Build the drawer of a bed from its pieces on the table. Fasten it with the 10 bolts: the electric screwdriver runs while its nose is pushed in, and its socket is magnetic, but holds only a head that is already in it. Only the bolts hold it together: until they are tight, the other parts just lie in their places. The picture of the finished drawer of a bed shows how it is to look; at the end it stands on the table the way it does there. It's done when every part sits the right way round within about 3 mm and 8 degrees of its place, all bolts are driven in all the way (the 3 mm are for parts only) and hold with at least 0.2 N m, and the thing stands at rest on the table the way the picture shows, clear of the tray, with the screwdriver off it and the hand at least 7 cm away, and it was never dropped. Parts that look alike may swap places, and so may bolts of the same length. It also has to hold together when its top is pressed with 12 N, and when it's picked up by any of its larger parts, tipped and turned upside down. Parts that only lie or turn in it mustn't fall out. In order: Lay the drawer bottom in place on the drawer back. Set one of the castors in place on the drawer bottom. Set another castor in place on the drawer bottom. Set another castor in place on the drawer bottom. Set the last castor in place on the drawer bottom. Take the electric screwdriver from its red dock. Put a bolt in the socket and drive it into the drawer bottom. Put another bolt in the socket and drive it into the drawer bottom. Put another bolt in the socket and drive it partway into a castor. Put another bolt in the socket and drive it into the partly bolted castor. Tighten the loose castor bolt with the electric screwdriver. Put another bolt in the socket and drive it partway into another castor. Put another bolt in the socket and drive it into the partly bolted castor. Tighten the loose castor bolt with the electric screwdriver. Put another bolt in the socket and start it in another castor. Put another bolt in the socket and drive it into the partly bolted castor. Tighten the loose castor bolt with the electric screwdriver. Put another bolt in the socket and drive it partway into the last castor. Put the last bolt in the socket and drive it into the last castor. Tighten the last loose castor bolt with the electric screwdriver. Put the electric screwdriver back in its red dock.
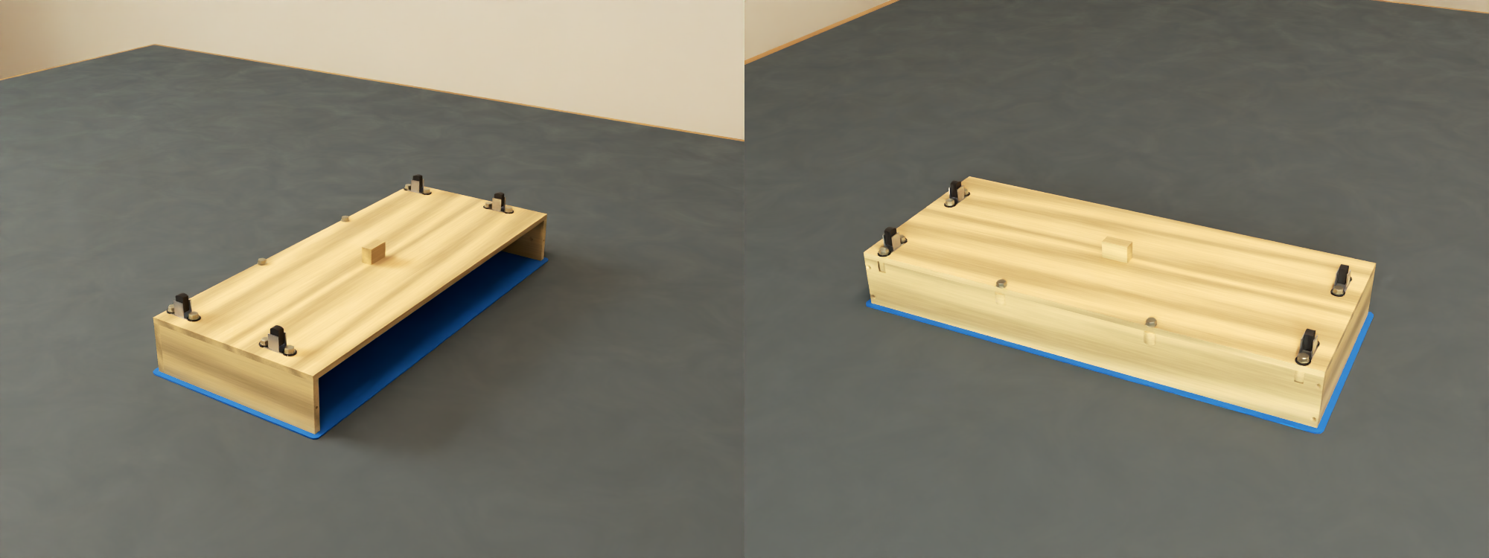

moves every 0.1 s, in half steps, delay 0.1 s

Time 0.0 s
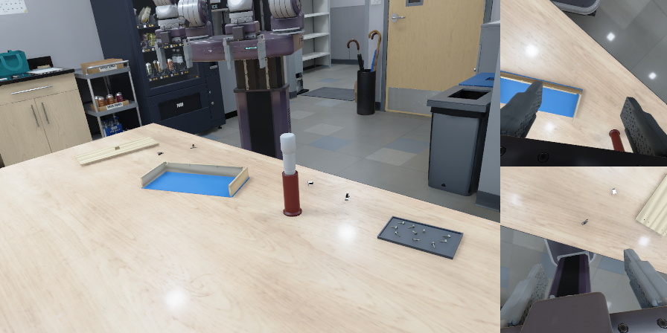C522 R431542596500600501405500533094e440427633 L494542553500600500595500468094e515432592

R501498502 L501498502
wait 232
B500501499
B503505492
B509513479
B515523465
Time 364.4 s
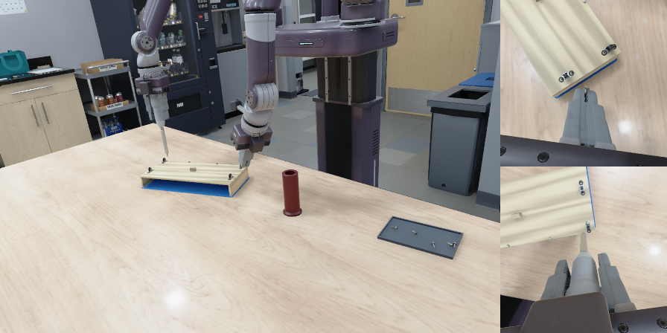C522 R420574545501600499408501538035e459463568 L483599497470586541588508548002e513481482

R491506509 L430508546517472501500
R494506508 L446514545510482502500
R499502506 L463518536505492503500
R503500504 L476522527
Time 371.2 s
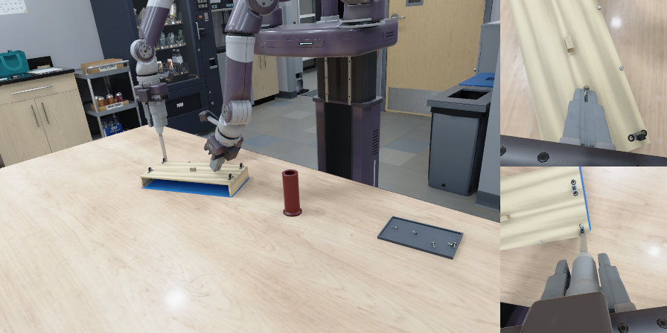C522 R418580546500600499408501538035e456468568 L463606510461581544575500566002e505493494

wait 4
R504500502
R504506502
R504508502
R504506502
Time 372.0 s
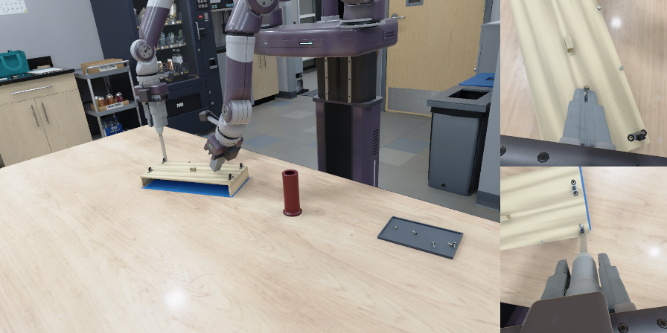C522 R418580546500600498408501538035e456468568 L463606510461581544575500566002e505493494

hold
hold
hold
R502502501
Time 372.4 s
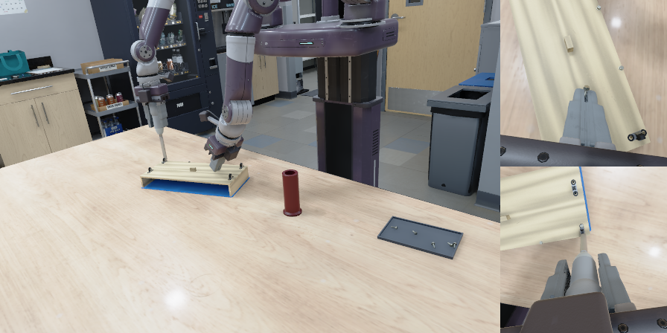C522 R418580546500600498408501538035e456468568 L463606510461581544575500566002e505493494

hold
R504504500
hold
hold
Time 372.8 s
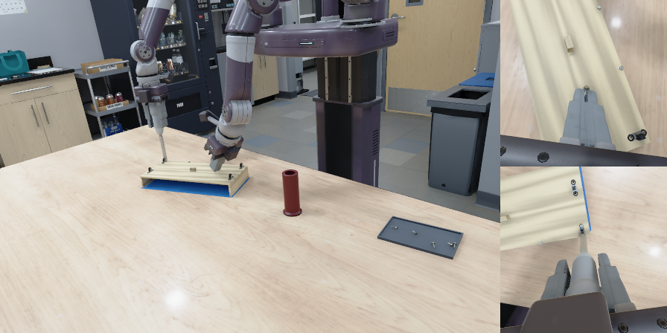C522 R418580546501600499408501538035e456468568 L463606510461581544575500566002e505493494

hold
R502502501
hold
hold
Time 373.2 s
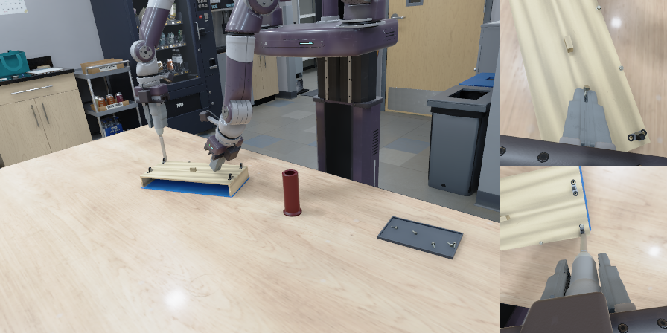C522 R418580546501600499408501538035e456468568 L463606510461581544575500566002e505493494

R504502500
hold
hold
hold
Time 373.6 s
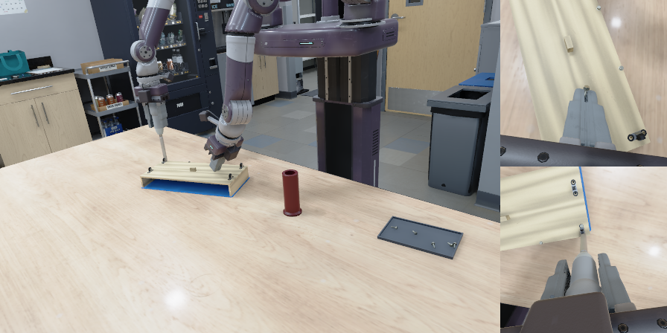C522 R418580546500600499408501538035e456468568 L463606510461581544575500566002e505493494

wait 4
R504500502
R504498502
R504498502
hold
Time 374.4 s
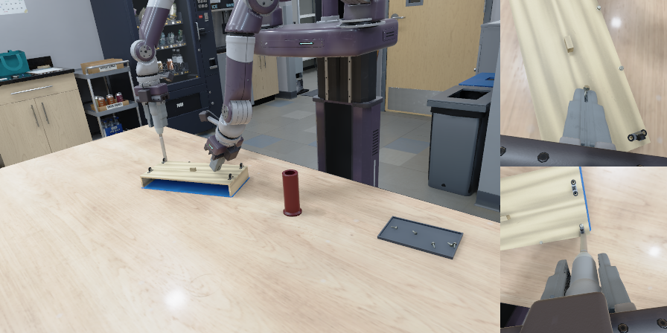C522 R418580546500600499408501538035e456468568 L463606510461581544575500566002e505493494

hold
hold
hold
R503498499
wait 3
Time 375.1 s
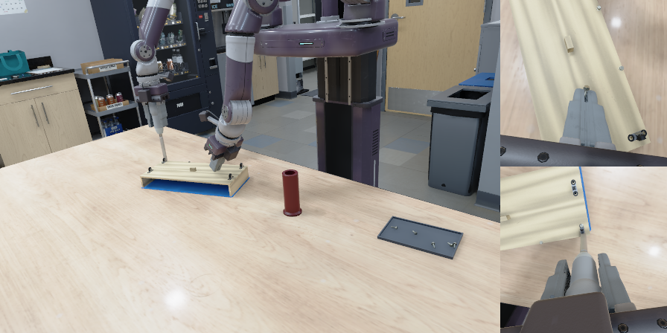C522 R418580546500600499408501538035e456468568 L463606510461581544575500566002e505493494

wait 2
R502502501
R502504501
R504504502
R504504502
R504506502
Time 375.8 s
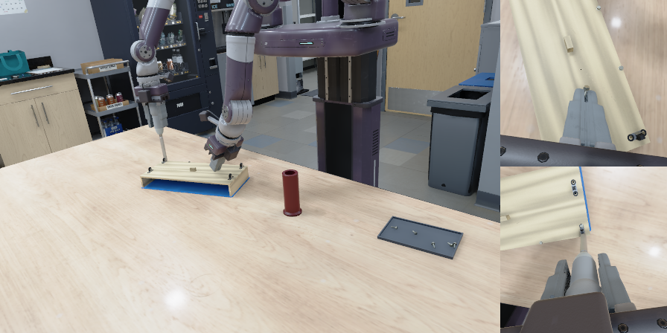C522 R418580546500600499408501538035e456468568 L463606510461581544575500566002e505493494

hold
R505504503
R505506503
R504506502500502500500
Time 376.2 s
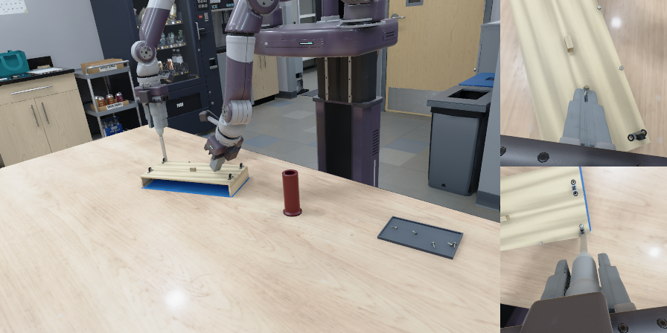C522 R418581546500600498408501538035e456468568 L463606510461581544575500566002e505493494

hold
R504506502
hold
hold
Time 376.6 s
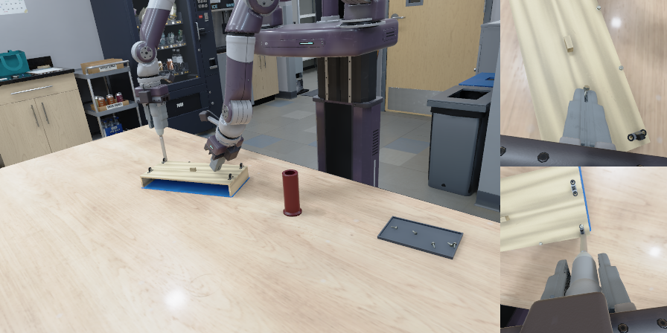C522 R418581546500600498408501539035e456469568 L463606510461581544575500566002e505493494

R504506502
hold
hold
R504506502
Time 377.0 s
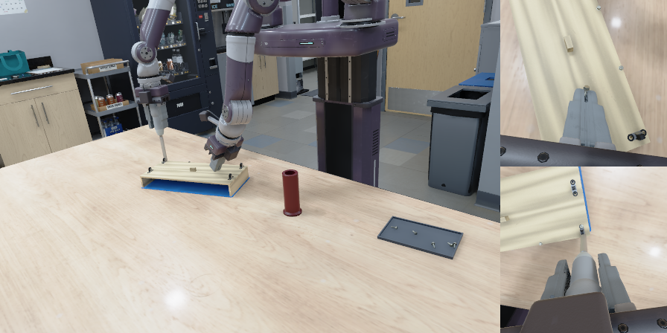C522 R418581546500600498408501539035e456469568 L463606510461581544575500566002e505493494

hold
R504506502
R504506502500502500500
hold
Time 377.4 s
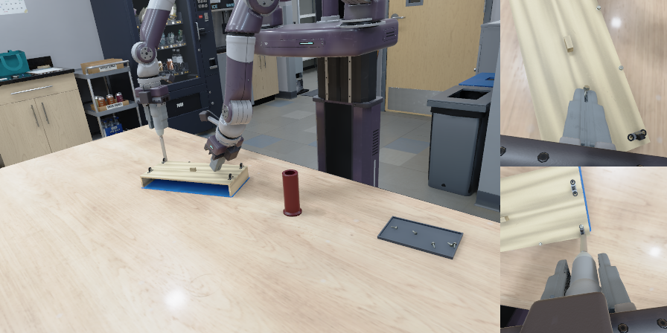C522 R418581546500600498408501539035e456469568 L463606510461581544575500566002e505493494

R504508502
hold
R504506502
hold
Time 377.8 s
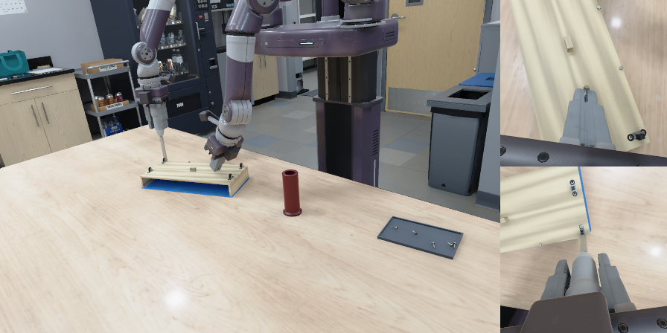C522 R418582546500600498408501540035e456469568 L463606510461581544575500566002e505493494

hold
R504506502
R504508502500502500500
hold
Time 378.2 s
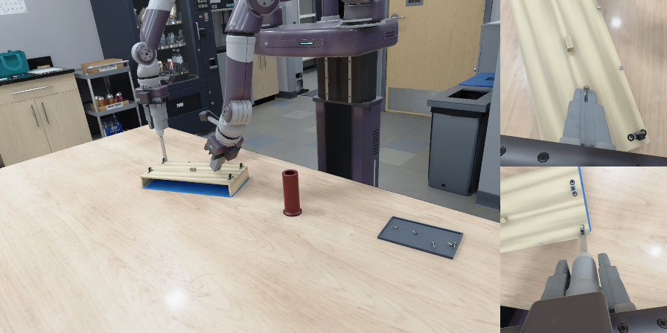C522 R418582546500600498408501540035e456469568 L463606510461581544575500566002e505493494

R503506504
R502498501500500500500
hold
hold
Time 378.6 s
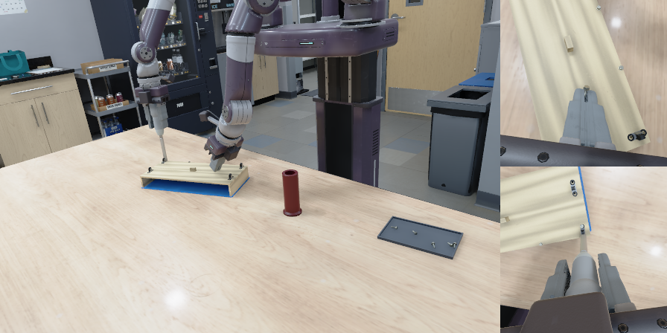C522 R418581546500600499408501540035e456469568 L463606510461581544575500566002e505493494

R502502501
hold
hold
hold
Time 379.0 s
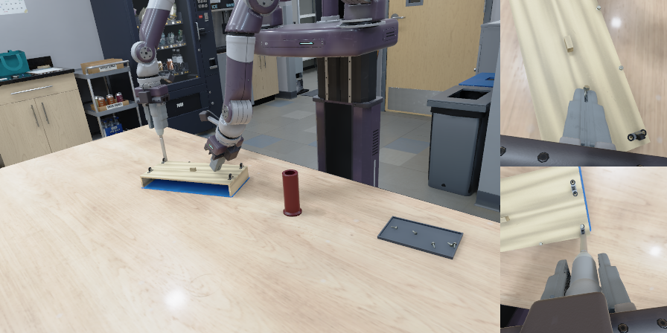C522 R418581546500600499408501539035e456469568 L463606510461581544575500566002e505493494

hold
hold
hold
hold
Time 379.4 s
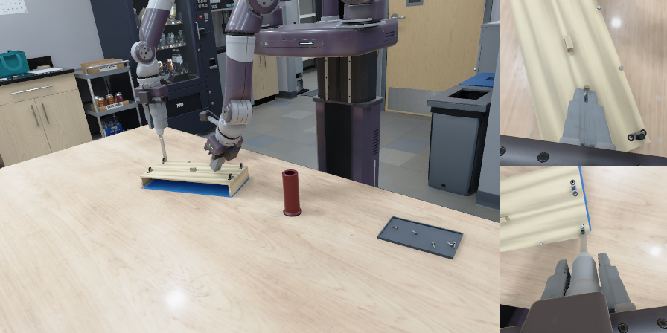C522 R418581546500600499408501539035e456469568 L463606510461581544575500566002e505493494

L503506499
L503514499
L503516499
R502500501 L504510500
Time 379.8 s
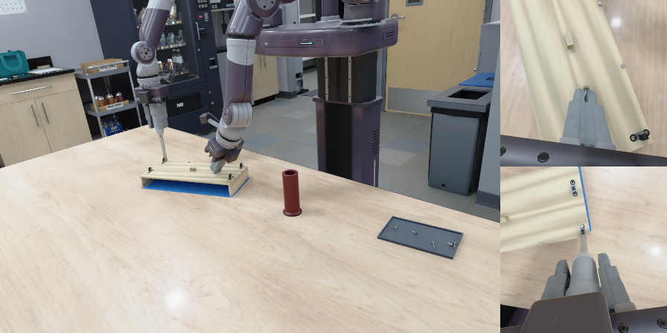C522 R418581546500600498408501539035e456469568 L463608510461581544575500566002e505495494

R502498501 L504504502
R502498501
R502492501
R502484501
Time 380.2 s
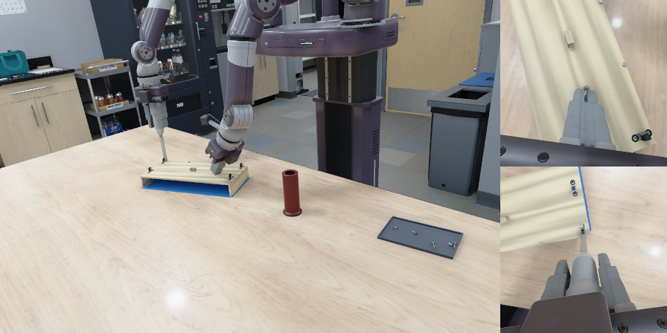C522 R418581546500600498408501540035e456469568 L463608510460581544575500566002e505496493

R502476501
R502474501
R502482501
hold
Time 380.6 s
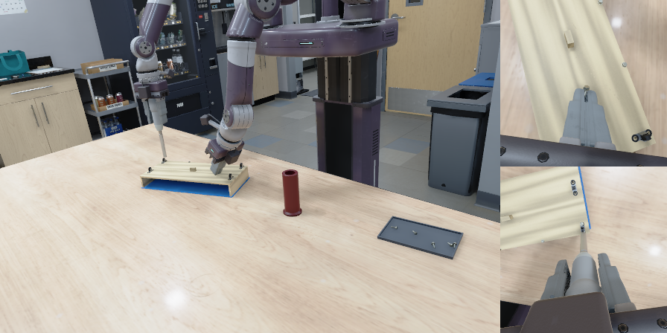C522 R418577547500600498408501540035e457466569 L463608510460581544575500566002e505496493

hold
hold
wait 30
R504496497
R504496491
